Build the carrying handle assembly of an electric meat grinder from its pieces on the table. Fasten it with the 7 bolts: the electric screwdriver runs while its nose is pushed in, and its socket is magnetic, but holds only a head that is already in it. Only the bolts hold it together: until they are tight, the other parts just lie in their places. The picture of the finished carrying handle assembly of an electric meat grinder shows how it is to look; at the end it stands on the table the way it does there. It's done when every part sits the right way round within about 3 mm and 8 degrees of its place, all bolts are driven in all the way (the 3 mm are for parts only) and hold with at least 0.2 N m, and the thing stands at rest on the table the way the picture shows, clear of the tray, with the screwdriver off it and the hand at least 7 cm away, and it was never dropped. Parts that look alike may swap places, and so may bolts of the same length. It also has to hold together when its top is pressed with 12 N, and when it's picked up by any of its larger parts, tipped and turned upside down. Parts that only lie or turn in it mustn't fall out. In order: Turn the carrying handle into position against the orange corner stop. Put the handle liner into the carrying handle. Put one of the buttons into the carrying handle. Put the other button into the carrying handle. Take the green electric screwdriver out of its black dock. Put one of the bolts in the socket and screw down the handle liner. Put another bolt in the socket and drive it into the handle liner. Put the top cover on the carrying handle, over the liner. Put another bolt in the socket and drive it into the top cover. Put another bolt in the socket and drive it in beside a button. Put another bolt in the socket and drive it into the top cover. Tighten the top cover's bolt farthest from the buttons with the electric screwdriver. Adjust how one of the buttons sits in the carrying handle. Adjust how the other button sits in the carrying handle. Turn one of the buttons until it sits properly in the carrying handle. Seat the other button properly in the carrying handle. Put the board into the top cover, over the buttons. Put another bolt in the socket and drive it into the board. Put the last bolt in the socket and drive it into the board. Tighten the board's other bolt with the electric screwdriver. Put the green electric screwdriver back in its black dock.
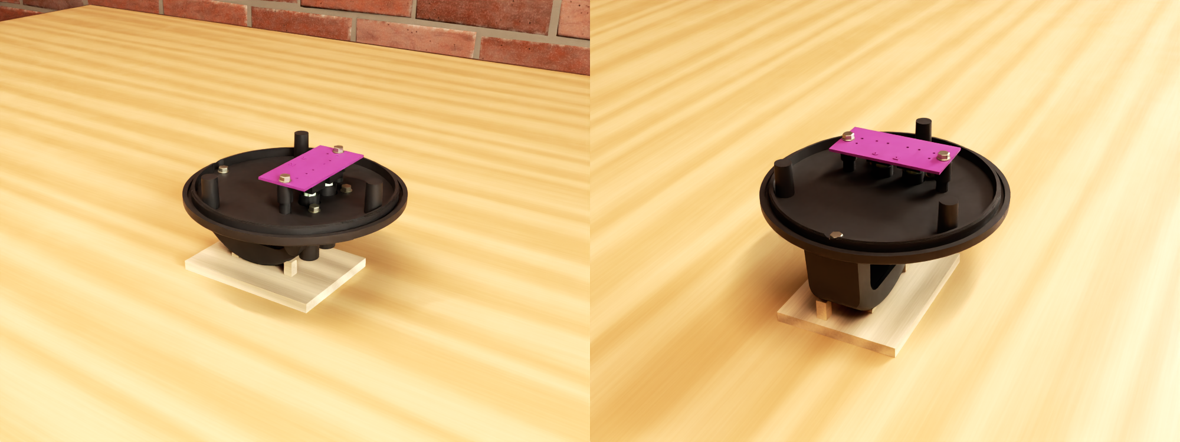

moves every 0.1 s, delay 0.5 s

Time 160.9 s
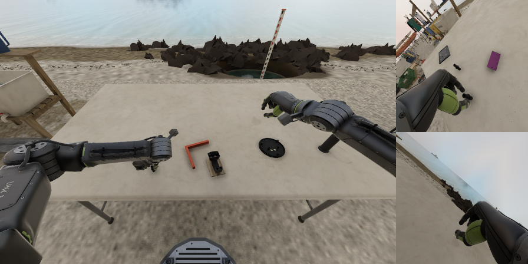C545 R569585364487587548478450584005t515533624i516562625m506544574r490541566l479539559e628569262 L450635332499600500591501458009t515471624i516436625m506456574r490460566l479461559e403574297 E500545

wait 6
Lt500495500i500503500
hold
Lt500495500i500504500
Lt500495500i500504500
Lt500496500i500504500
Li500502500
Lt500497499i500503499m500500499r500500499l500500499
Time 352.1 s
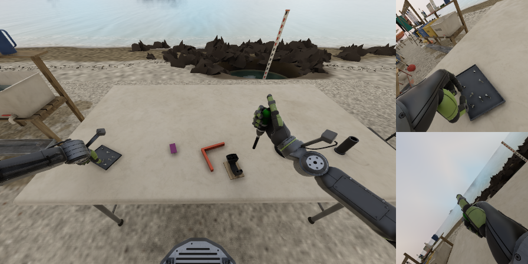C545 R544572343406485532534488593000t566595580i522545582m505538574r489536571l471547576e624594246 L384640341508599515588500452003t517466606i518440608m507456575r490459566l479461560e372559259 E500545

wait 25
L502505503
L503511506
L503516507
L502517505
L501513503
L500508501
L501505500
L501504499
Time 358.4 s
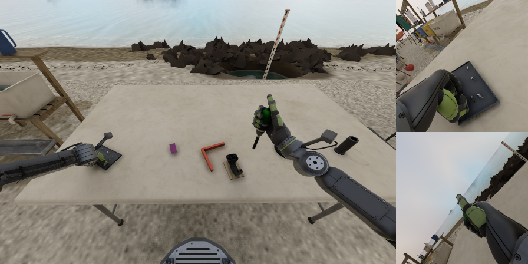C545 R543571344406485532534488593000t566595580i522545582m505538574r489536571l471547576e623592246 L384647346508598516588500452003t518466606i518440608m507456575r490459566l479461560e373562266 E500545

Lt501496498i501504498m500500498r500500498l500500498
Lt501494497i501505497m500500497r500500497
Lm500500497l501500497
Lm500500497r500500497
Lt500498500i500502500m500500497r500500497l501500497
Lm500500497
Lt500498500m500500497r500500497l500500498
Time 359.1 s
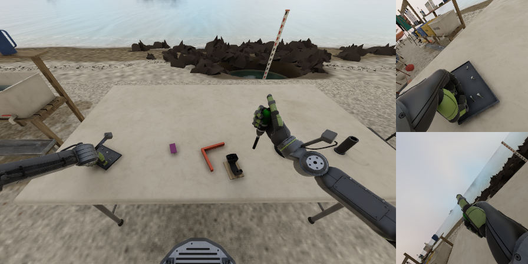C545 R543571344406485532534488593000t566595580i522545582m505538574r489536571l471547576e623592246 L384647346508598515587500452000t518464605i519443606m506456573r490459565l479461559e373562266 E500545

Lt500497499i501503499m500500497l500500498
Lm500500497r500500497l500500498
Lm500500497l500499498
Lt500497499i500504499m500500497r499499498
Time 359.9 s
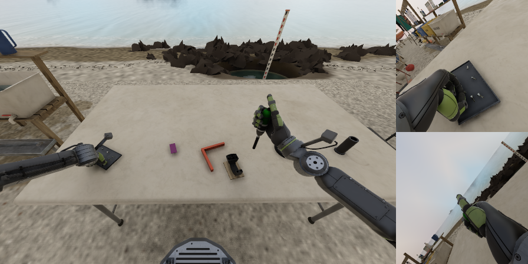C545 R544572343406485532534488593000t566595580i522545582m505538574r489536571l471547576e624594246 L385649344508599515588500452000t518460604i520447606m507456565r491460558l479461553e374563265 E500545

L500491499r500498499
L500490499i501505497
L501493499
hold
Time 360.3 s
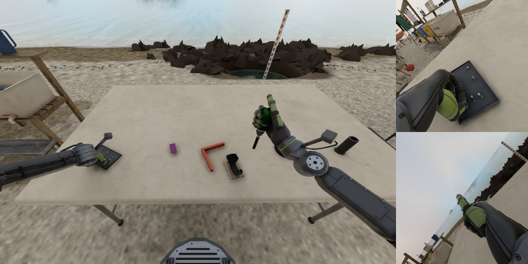C545 R544573343406485532534488593000t566595580i522545582m505538574r489536571l471547576e624594246 L385648344508599515588500452000t518460605i519447607m507455563r490459557l479459552e374563264 E500545

hold
hold
hold
hold
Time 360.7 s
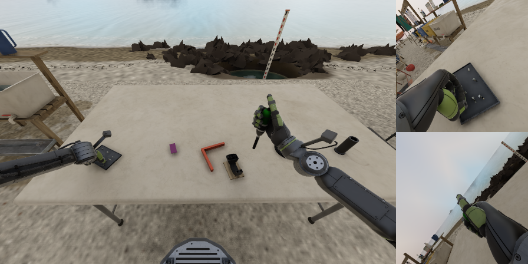C545 R544572343406485532534488593000t566595580i522545582m505538574r489536571l471547576e624594246 L385645344508599515588500452000t518460605i519447607m507455563r490457556l478459551e374562263 E500545

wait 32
R498499500500500500500 L501497499500501500500t501496498
R493500503499499502500 L504495499501501499500
R485502508498497506500 L511493500504501498500e499496499
R473505515497495510500 L523492501507503497500
R464508521496494513500 L534492501510505496500
R459509524496493515500 L541495500512505495500
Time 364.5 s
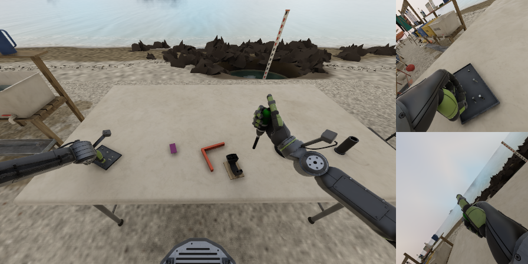C545 R543573344406485532534488593000t566595580i522545582m505538574r489536571l471547576e624594246 L385644344508599515587500451000t518460605i519447607m507455563r490457556l478459551e374562263 E500545

R457509524495492516500 L545496500513506495500
R456509523493492516500 L546495500513506494500
R456509523493493515500 L547495500513506493500e505507510
R457510523492493515500 L547496501513506493500
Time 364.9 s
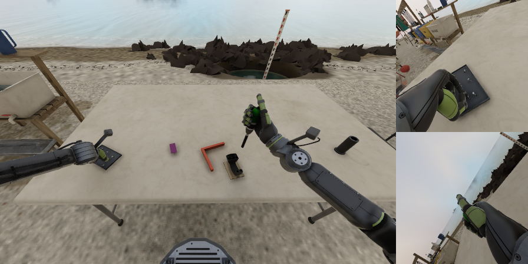C545 R533574350407473527529496596000t566595580i522545582m505538574r489536571l471547576e615604256 L394641345513596524585502448000t518460605i519447607m507455563r490457556l478459551e373561263 E500545

R457510523492493515500 L547497502513506493500
R456509523491493514500 L547497502513506493500
R457510521491493513500 L547496503513506493500e513516517
R463509517492494511500e450496510 L548496502513506493500
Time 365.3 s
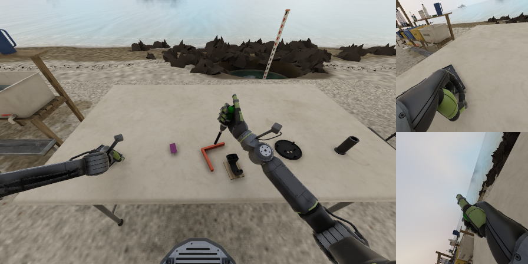C545 R514578360414453519516510598000t566595580i522545582m505538574r489536571l471547576e588620265 L414640346523588540581505441000t518460605i519447607m507455563r490457556l478459551e375564265 E500545

R470510510494495509500e464496506 L548496502512507492500e515528509
R479512501496498505500e480498501 L547497503512507492500e515538501
R486512494e490501496 L544498503512506492500e516540498
R490513492e493502494 L540499501511505493500e517538497
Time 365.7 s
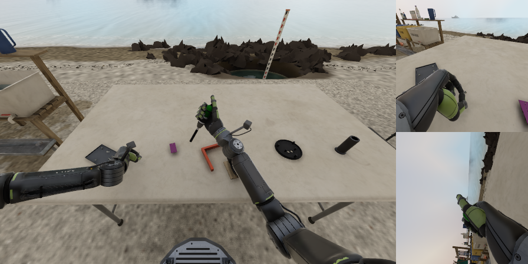C545 R495581370424438517502524597000t566595580i522545582m505538574r489536571l471547576e560624270 L435637349536576554576509436000t518460605i519447607m507455563r490457556l478459551e379570271 E500545

R492512492e495502495 L532502500509504494500e516532495
R494508494 L520503500506503496500
R496503496 L510503500e506512497
L504501500
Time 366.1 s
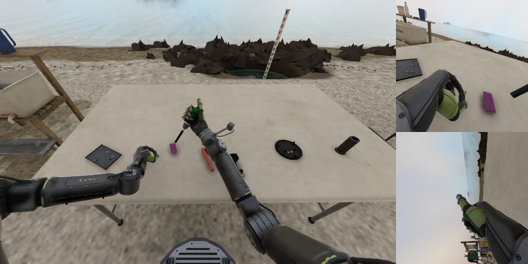C546 R484587371429432518497530595000t566595580i522545582m505538574r489536571l471547576e546624269 L455636351551561561570512429000t518460605i519447607m507455563r490457556l478459551e384585275 E500545

R500499499
hold
hold
hold
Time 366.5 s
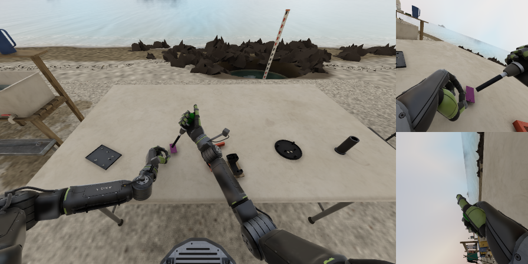C545 R482591369428432518495530595000t566595580i522545582m505538574r489536571l471547576e546625268 L465637351556552565569515429000t518460605i519447607m507455563r490457556l478459551e391594272 E500545

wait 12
R501500499501500502500e497499500
R501501498502501504500
R500502497502501503500
R498503497e495500499
R499503498
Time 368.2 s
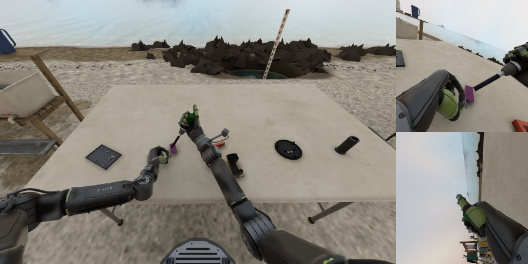C545 R482591369428433518495530595000t566595580i522545582m505538574r489536571l471547576e546625268 L465638351556552565569515429000t518460605i519447607m507455563r490457556l478459551e391595272 E500545

R499502497e501500500
R499502497e502500500
R498501497
R497501498e500500501
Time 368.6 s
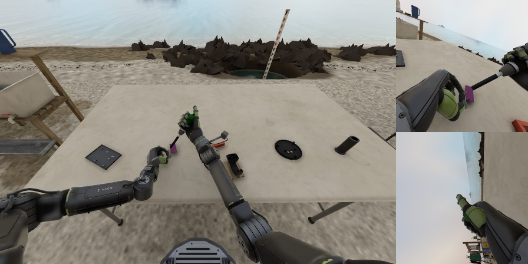C545 R482592369431430517495527596000t566595580i522545582m505538574r489536571l471547576e543625267 L465638351556552565569515429000t518460605i519447607m507455563r490457556l478459551e391595272 E500545

R497501498
R499501499e501499502
R499500499e502499502
R500500499
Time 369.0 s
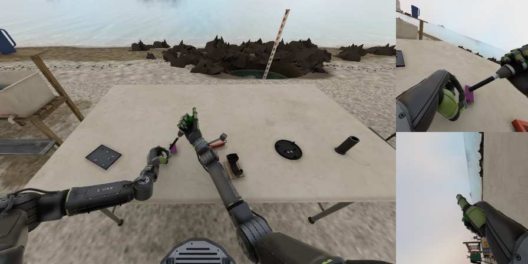C545 R481594368431430517495528596000t566595580i522545582m505538574r489536571l471547576e543625267 L465638351556552565569515429000t518460605i519447607m507455563r490457556l478459551e391595272 E500545

R500501498e503500501
R500501496
R501501495e504501499
hold
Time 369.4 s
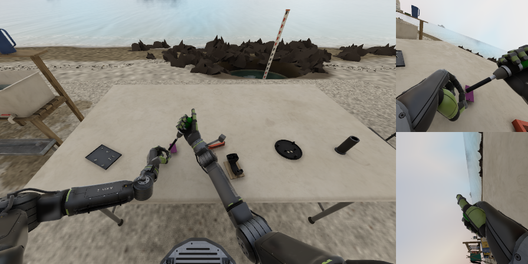C545 R480595368431429517495527596000t566595580i522545582m505538574r489536571l471547576e543625267 L465637351556552565569515429000t518460605i519447607m507455563r490457556l478459551e391595272 E500545

R499498500e501499503
R499498500e502499503
R501498498
Re503500500
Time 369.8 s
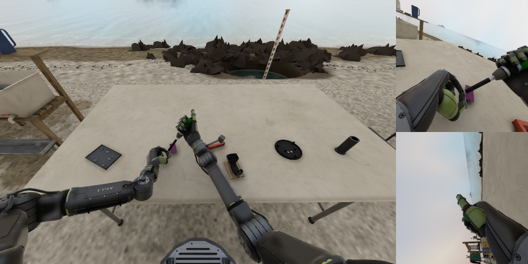C545 R479596367431430517495527596000t566595580i522545582m505538574r489536571l471547576e545625267 L465638351556552564569515429000t518460605i519447607m507455563r490457556l478459551e391595272 E500545

R500498499
Re501499503
R501499497
Re502501500
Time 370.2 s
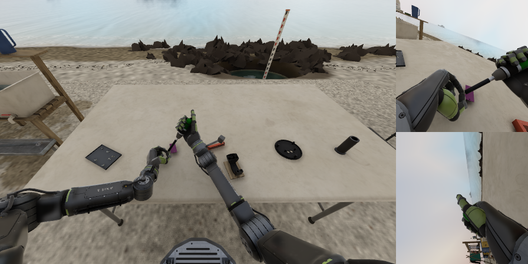C545 R479596367431430516495527596000t566595580i522545582m505538574r489536571l471547576e546625268 L465638351556552565569515429000t518460605i519447607m507455563r490457556l478459551e391595272 E500545

R499498499
hold
R501498498
R501498497
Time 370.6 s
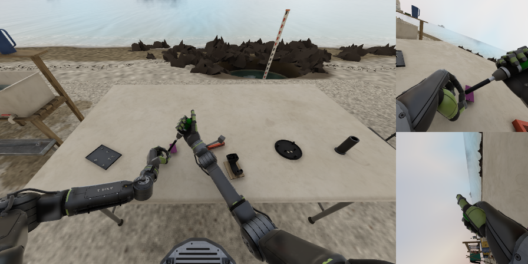C545 R479596367431430516495527596000t566595580i522545582m505538574r489536571l471547576e547625268 L465638351556552565569515429000t518460605i519447607m507455563r490457556l478459551e391595272 E500545

R499498499 Lt501495498
hold
R501499497
hold
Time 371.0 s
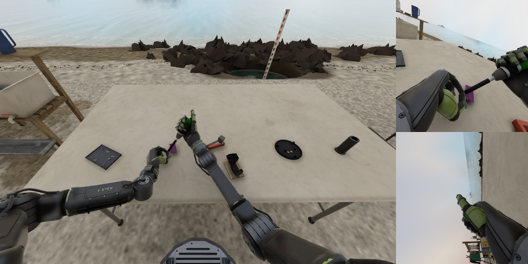C545 R479596367431430516495527596000t566595580i522545582m505538574r489536571l471547576e547625268 L465638351556552565569515429000t518460605i519447607m507455563r490457556l478459551e391595272 E500545

R500499498
R498500498
R497501497
R497501497
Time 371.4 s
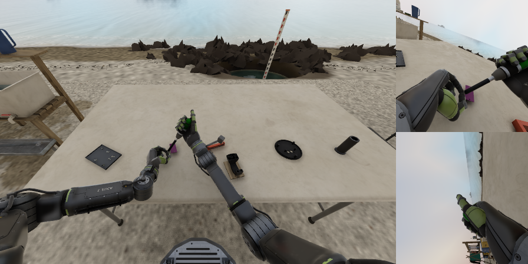C545 R479596367431430516495527596000t566595580i522545582m505538574r489536571l471547576e547625268 L465638351556552565569515429000t518460605i519447607m507455563r490457556l478459551e391595272 E500545

R498501497
R498502496
R497503496
hold
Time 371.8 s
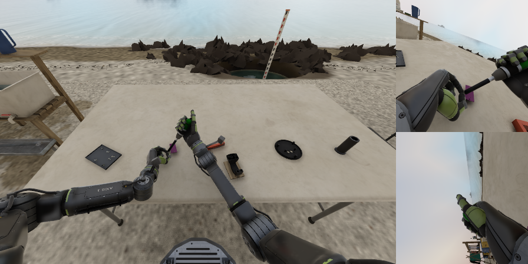C545 R479596366431430516495527596000t566595580i522545582m505538574r489536571l471547576e547625268 L465638351556552565569515429000t518460605i519447607m507455563r490457556l478459551e391595272 E500545

R497502497
hold
R498502497 Lt504496499
hold
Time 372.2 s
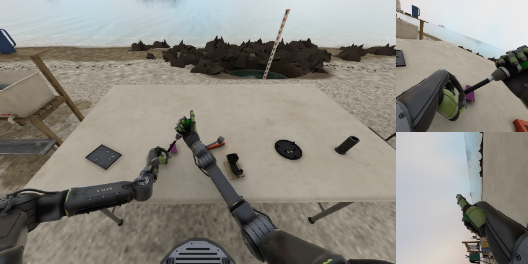C545 R478596365430430516495526596000t566595580i522545582m505538574r489536571l471547576e547625267 L465638351556553564569514429000t517460605i519447607m507455563r490457556l478459551e391595272 E500545

hold
R500501499
R502500500
R503499501
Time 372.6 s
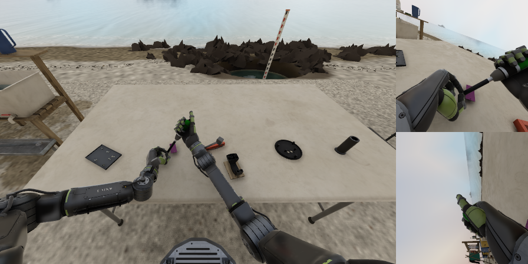C545 R477597365430430516495527596000t566595580i522545582m505538574r489536571l471547576e546625267 L465638351555553565569514429000t515459605i519447607m507455563r490457556l478459551e391595272 E500545

R504498501
R503498501
R503497501500501501500 Lt505496498
R503497501
R502497500
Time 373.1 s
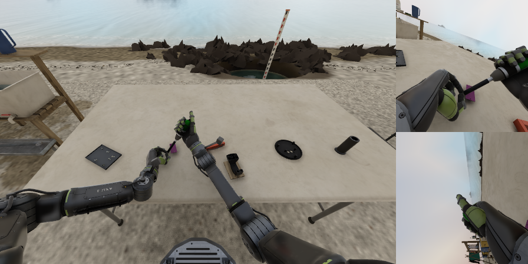C545 R478597366430430516495527596000t566595580i522545582m505538574r489536571l471547576e547625268 L465638351556552564569514429000t516459605i519447607m507455563r490457556l478459551e391595272 E500545

hold
Lt503496499
R501498499
hold
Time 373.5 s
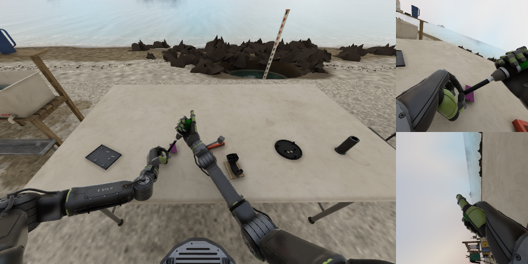C545 R479596367431430517495527596000t566595580i522545582m505538574r489536571l471547576e547625268 L465638351556552565569515429000t517459605i519447607m507455563r490457556l478459551e391595272 E500545

hold
Lt502497499
R502498499
Ll500500501
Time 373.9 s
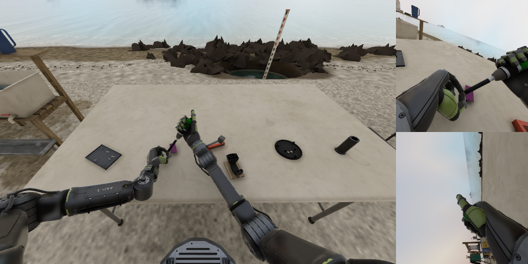C545 R479596367431430517495528596000t566595580i522545582m505538574r489536571l471547576e547625268 L465638351556552565569515429000t518459605i519447607m507455563r490457556l478459551e391595272 E500545

Lm500500501r500500501
R501498499 Lt501496498
hold
Lm500500499r500500499l500500499
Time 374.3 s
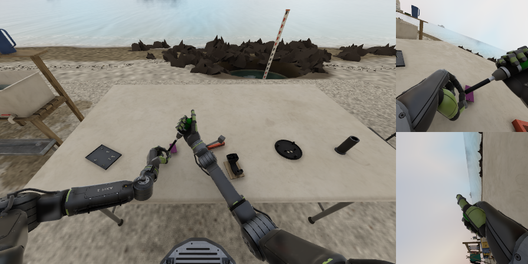C545 R479596367431430517496527596000t566595580i522545582m505538574r489536571l471547576e547625268 L465638351556552565569515429000t518460606i519447607m507455563r490457556l478459551e391595272 E500545

hold
hold
R502497499
R502496499
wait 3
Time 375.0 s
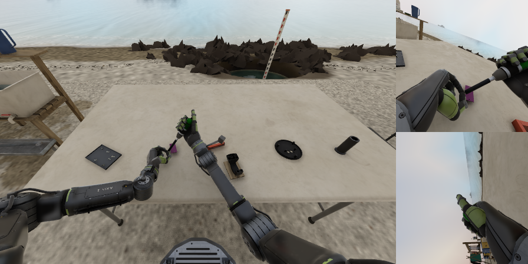C545 R479595367431429517496527596000t566595580i522545582m505538574r489536571l471547576e547625268 L465638351556552565569515429000t519460606i519447607m507455563r490457556l478459551e391595272 E500545

hold
hold
R502497500
R503495501
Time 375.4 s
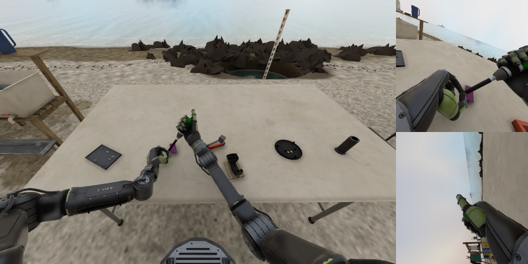C545 R480595367431429517496527596000t566595580i522545582m505538574r489536571l471547576e547625268 L465638351556552565569515429000t519460606i519447607m507455563r490457556l478459551e391595272 E500545

R504494501
R504493501
R504494501
hold
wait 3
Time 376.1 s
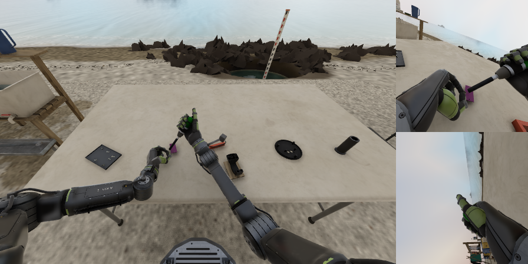C545 R481593368431429517496527596000t566595580i522545582m505538574r489536571l471547576e548625269 L465638351556552565569515429000t519460606i519447607m507455563r490457556l478459551e391595272 E500545

hold
hold
hold
hold
hold
Lt500496498
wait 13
R500499500
R499500500
R498501499
R498502498
R499502498
R499501498
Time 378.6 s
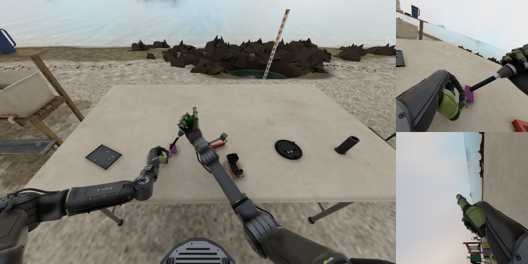C545 R481593368431429517496527596000t566595580i522545582m505538574r489536571l471547576e549624269 L465638351556552565569515429000t519460606i519447607m507455563r490457556l478459551e391595272 E500545

R499501499
R499501499
R499500498
hold
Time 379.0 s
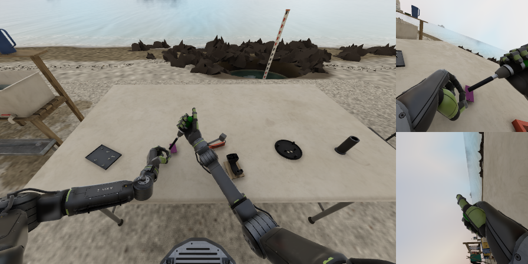C545 R480594368431429517496527596000t566595580i522545582m505538574r489536571l471547576e547624269 L465638351556552565569515429000t519460606i519447607m507455563r490457556l478459551e391595272 E500545

R501499497500500501500
R502500496e503501498
R501499497
R499498499 Li501506496
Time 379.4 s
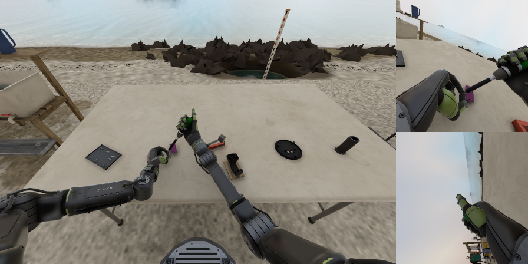C545 R479595368431429517496527596000t566595580i522545582m505538574r489536571l471547576e546624269 L465638351556552565569515429000t519460606i519447607m507455563r490457556l478459551e391595272 E500545

Lt500496498
R500499497
hold
R499498499
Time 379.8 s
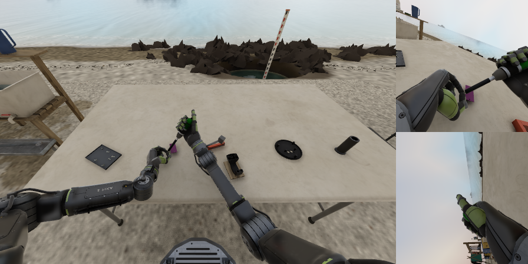C545 R480596367432429517495527596000t566595580i522545582m505538574r489536571l471547576e547625268 L465638351556552565569515429000t519460606i519447607m507455563r490457556l478459551e391595272 E500545

R500498499
R502499497
R501499498
R498498500
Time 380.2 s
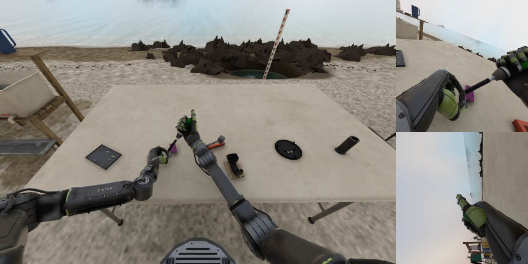C545 R479596367431429517495527596000t566595580i522545582m505538574r489536571l471547576e547625268 L465638351556552565569515429000t518460606i519447607m507455563r490457556l478459551e391595272 E500545

R499498499
R501498497
hold
R499498500
